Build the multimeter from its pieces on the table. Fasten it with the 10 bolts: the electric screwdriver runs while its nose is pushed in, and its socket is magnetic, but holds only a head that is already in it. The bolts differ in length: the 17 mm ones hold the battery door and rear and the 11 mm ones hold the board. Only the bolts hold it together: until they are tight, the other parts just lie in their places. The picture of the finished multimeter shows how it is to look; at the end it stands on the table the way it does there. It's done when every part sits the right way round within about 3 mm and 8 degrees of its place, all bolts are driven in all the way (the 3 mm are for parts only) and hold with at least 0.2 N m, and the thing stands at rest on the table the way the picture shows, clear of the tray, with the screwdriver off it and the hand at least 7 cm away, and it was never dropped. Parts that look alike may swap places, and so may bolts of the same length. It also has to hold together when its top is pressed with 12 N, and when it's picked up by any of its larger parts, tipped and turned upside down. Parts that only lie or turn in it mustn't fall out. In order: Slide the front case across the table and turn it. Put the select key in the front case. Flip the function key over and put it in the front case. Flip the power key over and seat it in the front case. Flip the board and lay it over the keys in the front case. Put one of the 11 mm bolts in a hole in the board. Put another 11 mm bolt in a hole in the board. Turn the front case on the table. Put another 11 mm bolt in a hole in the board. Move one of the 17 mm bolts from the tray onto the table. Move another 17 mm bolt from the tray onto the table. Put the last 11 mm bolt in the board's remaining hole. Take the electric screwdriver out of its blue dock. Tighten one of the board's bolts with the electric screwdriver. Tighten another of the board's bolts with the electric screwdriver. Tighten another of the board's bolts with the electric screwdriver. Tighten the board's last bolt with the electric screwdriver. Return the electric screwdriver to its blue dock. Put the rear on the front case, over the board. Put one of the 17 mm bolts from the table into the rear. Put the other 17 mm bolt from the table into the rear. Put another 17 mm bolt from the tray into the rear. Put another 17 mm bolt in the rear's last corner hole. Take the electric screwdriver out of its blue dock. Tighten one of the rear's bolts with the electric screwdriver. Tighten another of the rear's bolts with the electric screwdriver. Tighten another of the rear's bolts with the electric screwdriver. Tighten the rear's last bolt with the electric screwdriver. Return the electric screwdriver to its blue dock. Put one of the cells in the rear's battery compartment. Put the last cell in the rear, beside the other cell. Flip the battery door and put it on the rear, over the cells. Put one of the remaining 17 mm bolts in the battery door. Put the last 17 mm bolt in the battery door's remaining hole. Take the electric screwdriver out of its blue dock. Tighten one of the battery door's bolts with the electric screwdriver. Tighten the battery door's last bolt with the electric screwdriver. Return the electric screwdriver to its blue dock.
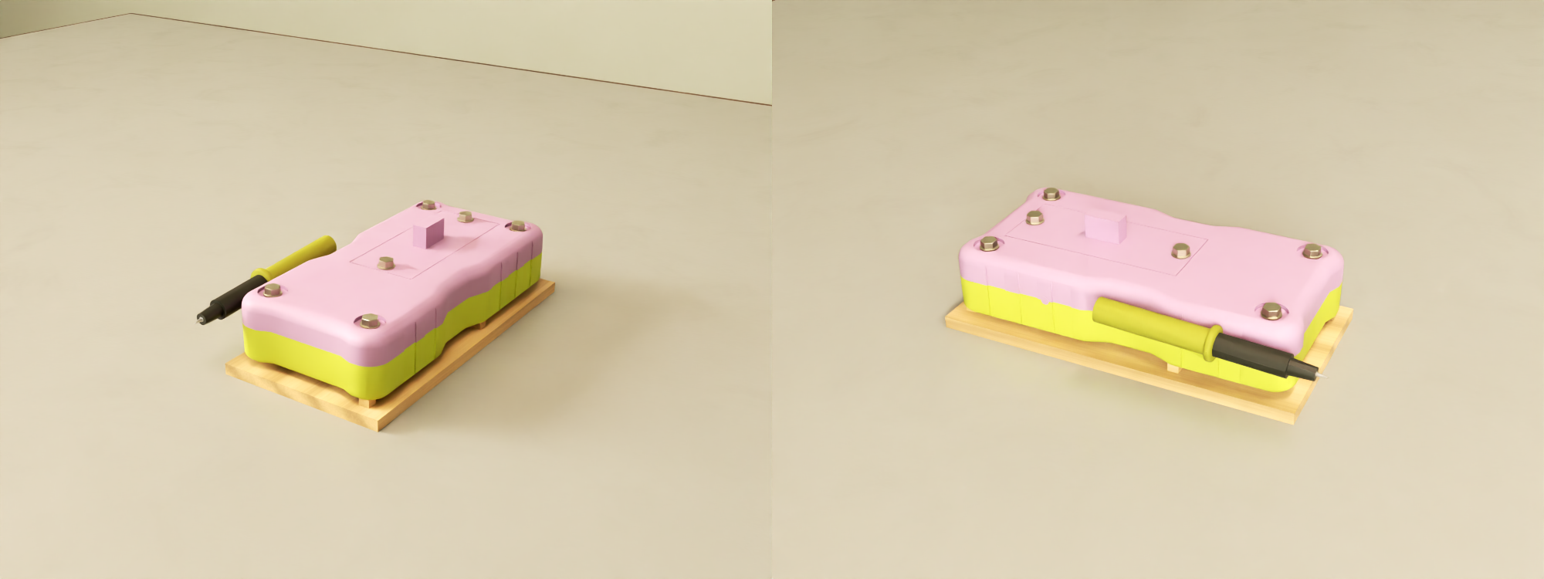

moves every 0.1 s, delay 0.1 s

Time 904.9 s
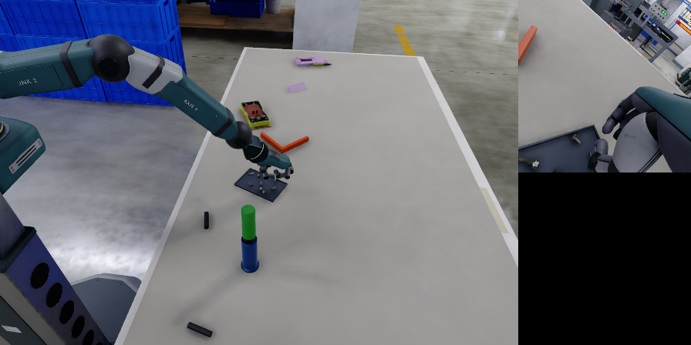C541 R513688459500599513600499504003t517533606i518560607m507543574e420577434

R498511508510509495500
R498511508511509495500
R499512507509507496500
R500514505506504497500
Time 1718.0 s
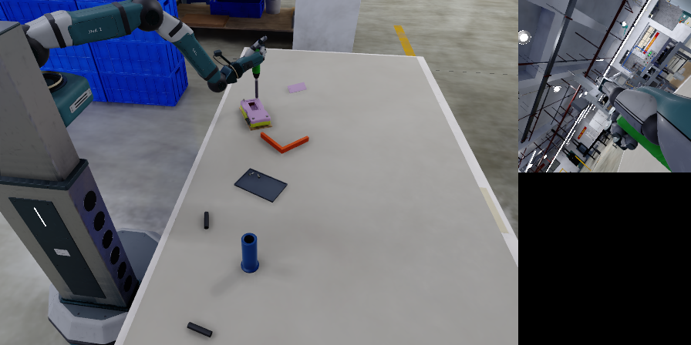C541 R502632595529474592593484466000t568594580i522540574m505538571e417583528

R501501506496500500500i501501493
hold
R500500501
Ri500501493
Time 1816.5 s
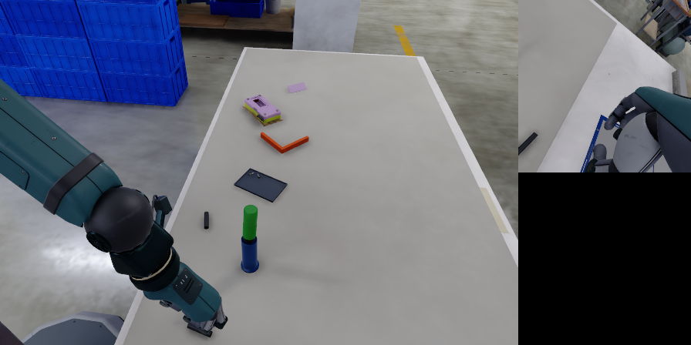C541 R469638320473596511588529464014t517527607i517568608m506543574e387530350

R500549501
R500549501
R500550500
R501550499
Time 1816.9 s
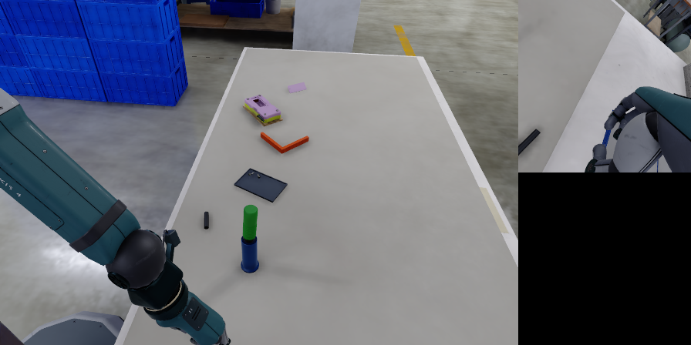C541 R469658320473596511588529464014t517527607i517568608m506543574e394539347

R501549499
R501547499
R500542499
R500534500
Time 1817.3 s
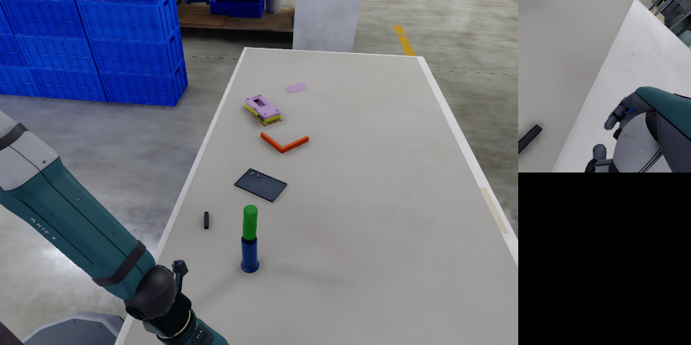C541 R470678320473596511588530464014t517527607i517568608m506543574e401553344

R500520500
hold
hold
hold
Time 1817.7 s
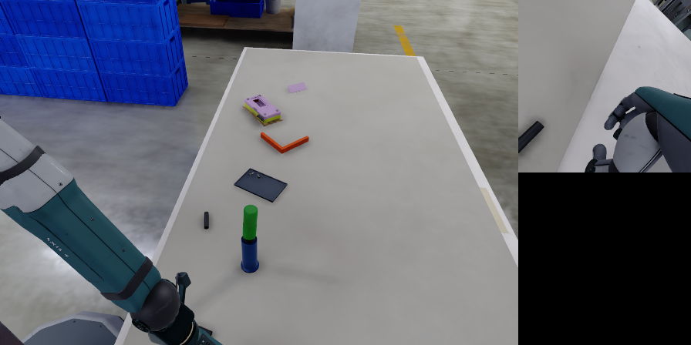C541 R470685320473596511588529464014t517527607i517568608m506543574e404559343

R500500500
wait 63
R500493500
R500479500
R499465500
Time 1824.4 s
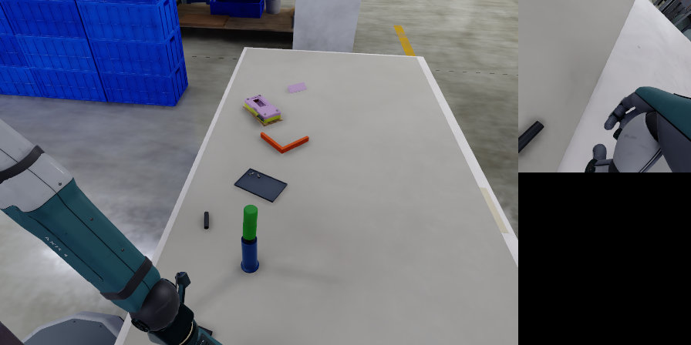C541 R470685320473596511588529463014t517527607i517568608m506543574e404559343

R499455500
R499449500
R500446500
R499447500
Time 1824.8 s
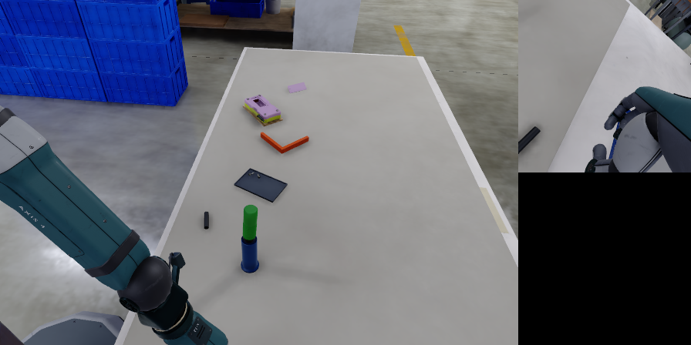C541 R470667320474596511589528463014t517527607i517568608m506543574e398546345

R500448499
R500449502500499500500
R501450508499497500500
R502458519498493499500
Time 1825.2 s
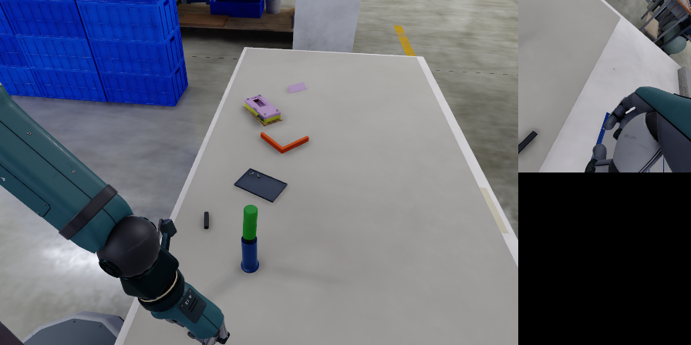C541 R470646320474596511589528464014t517527607i517568608m506543574e391534348

R503474533497488498500
R503489543496484497500
R504497547495482496500
R504499548495482496500
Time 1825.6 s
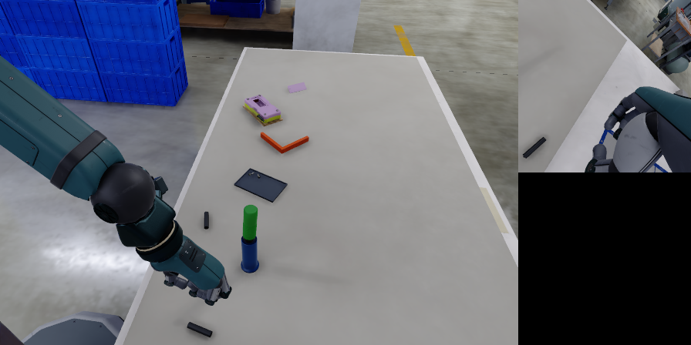C541 R471634332476597503594524477014t517527607i517568608m506543574e385526356

R503500548495483496500
R503500548495483496500
R503500548495483496500
R503500549495483495500
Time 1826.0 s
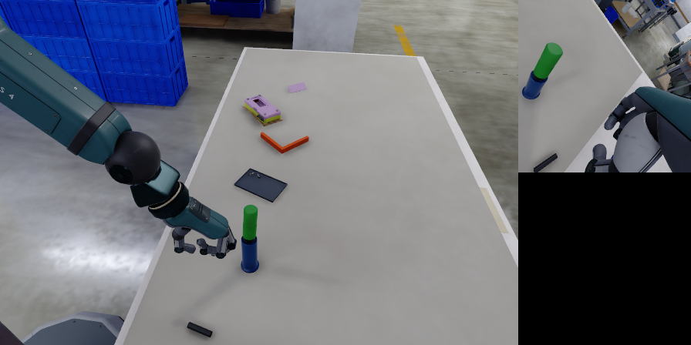C541 R472633350483598490599517500014t517527607i517568608m506543574e384523364

R504500549495483495500
R504500548495483495500
R503501548495483495500
R503500549495483494500
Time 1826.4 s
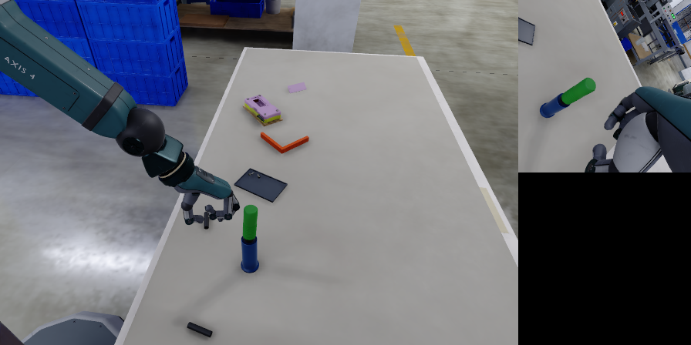C541 R474633369493598480596512524014t517527607i517568608m506543574e383522371

R502500549496483494500
R502501549496483494500
R502501549495483494500
R502500550495483494500
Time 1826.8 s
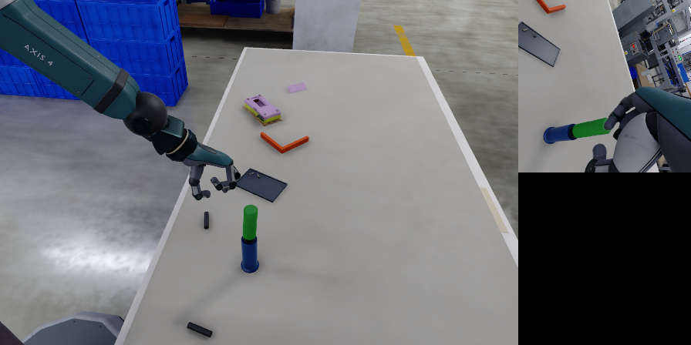C541 R476633388507596473588506546014t517527607i517568608m506543574e383522379

R502499550496483493500
R502500551496484493500
R502501551496484493500
R502501552496483493500
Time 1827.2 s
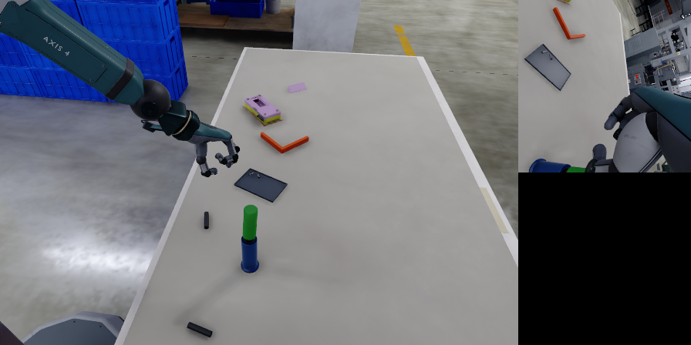C541 R478633407523592470575503566014t517527607i517568608m506543574e383523386

R502501552495483492500
R502500553496484491500
R502501553496484491500
R503500552496485491500
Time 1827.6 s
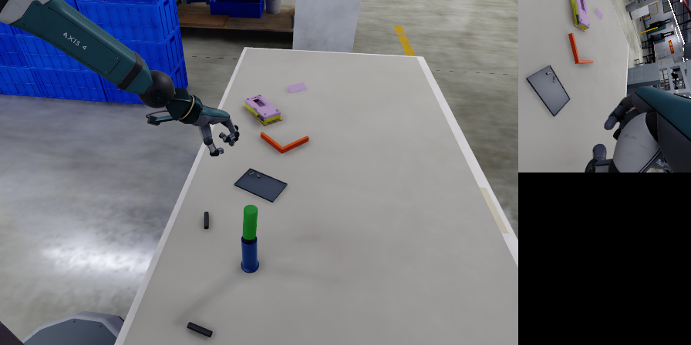C541 R480633428540587471558501582014t517527607i517568608m506543574e384526394

R502501549496486492500
R501500538497489494500
R500500521499494496500
R499500507
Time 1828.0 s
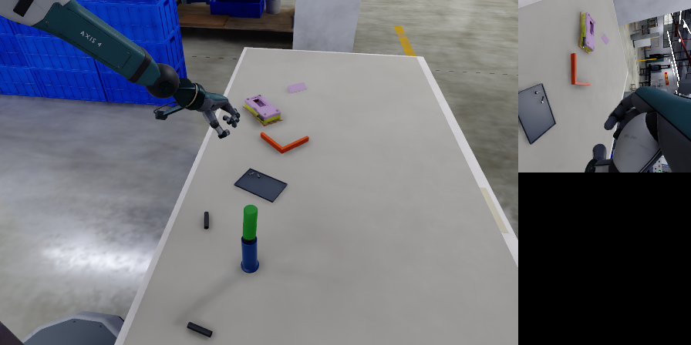C541 R483633447555580475541501591014t517527607i517568608m506543574e386531402

hold
hold
hold
B495500500
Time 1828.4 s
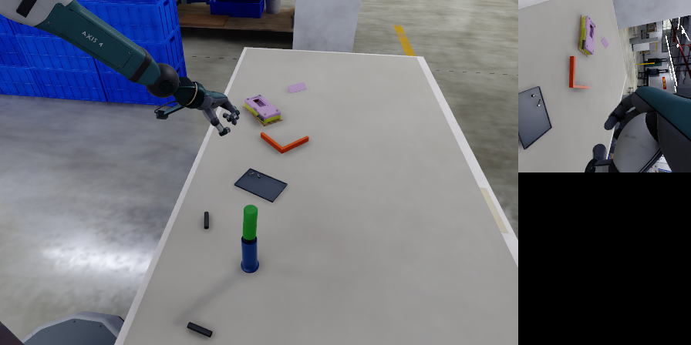C541 R482633449556579476539500592014t517527607i517568608m506543574e386531403

B487500500
B477500500
B468500500
B459500500
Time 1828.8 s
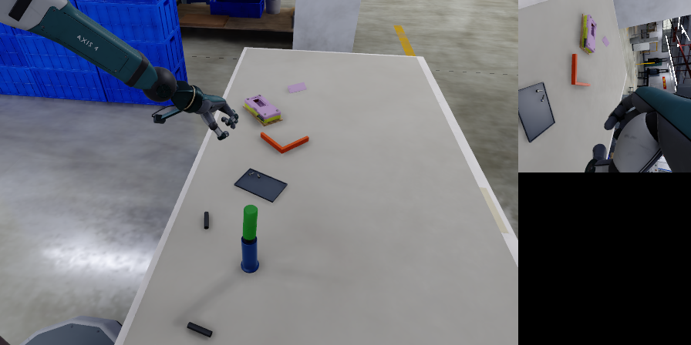C541 R482633445556579476539500592014t517527607i517568608m506543574e385531398

B451500500
B444500500
B438500501
B433500501
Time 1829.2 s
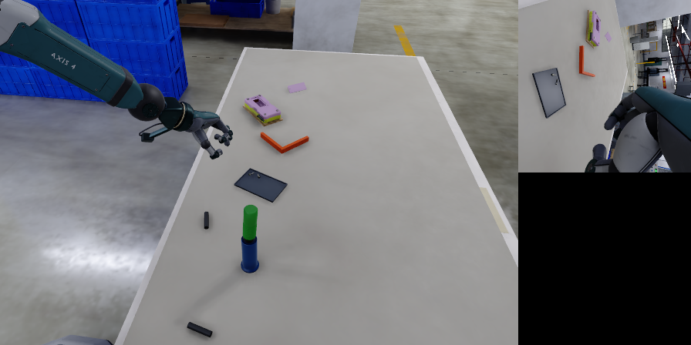C541 R478633422556579476539500592014t517527607i517568608m506543574e382531379

B430500500
B428500500
B427500500
B428500500
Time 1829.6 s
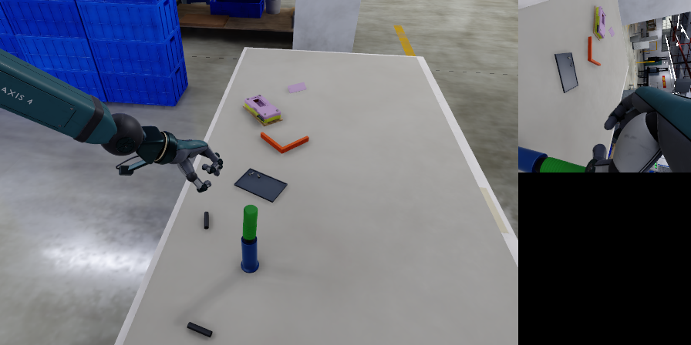C541 R474633397556579476539500592014t517527607i517568608m506543574e378531351

B430500500
B434500501
B438500501
B444500500
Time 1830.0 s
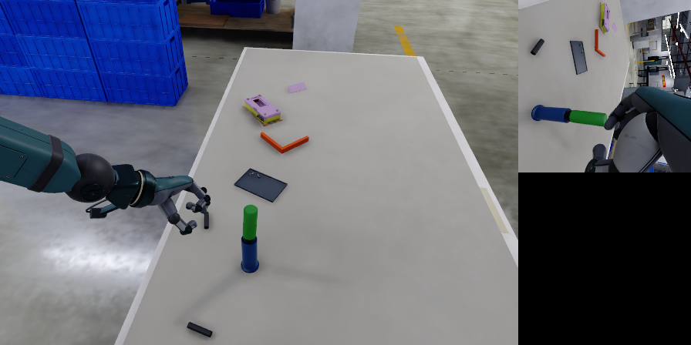C541 R469633365556579476539500592014t517527607i517568608m506543574e373531322

B451500500
B459500500
B467500500
B477500500
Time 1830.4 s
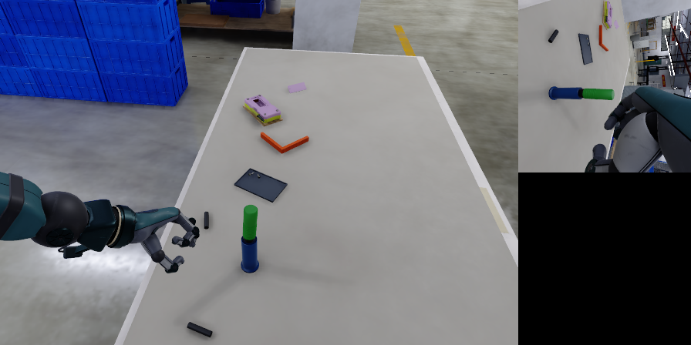C541 R466633346556579476539500592014t517527607i517568608m506543574e370531301

B487500500
hold
hold
hold
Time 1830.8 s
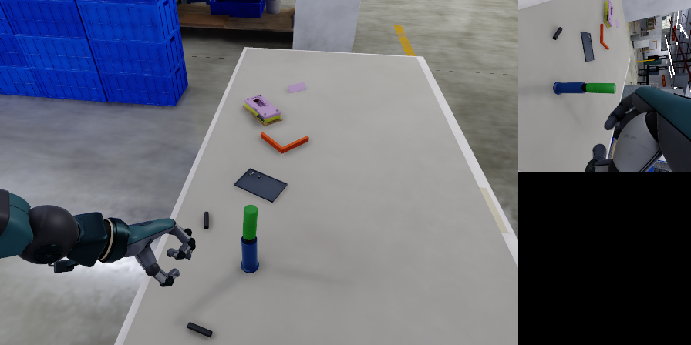C541 R466633341556579476539500592014t517527607i517568608m506543574e369531295

hold
hold
hold
hold
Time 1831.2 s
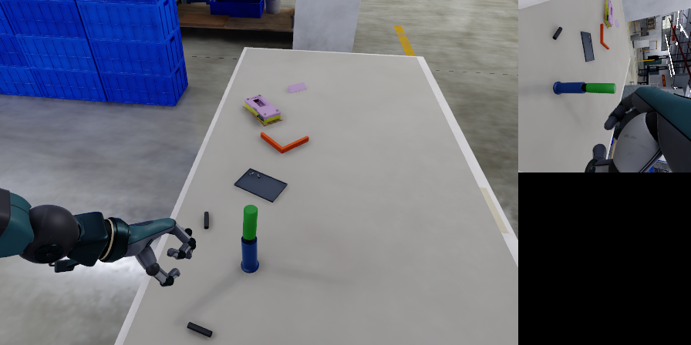C541 R466633341556579476539500592014t517527607i517568608m506543574e369531295

hold
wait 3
R500508500
R500524500
R500540500
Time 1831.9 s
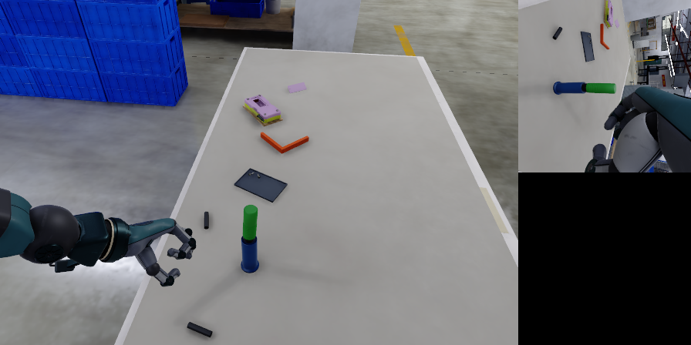C541 R466634341556579476539500592014t517527607i517568608m506543574e370532295

R500550500
R500554500
R501554500
R501554501
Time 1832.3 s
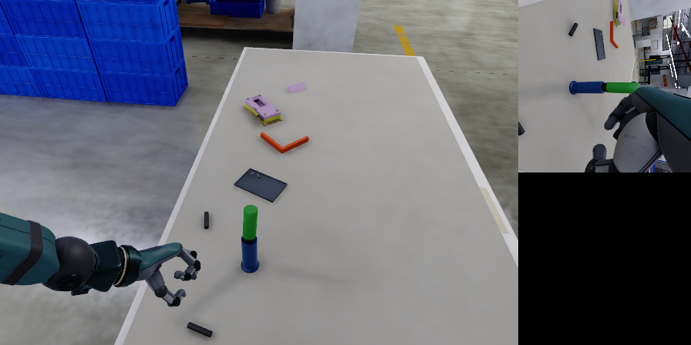C541 R466653341556579476539500592014t517527607i517568608m506543574e377542299

R500554501
R499551501
R499543500
R500529500
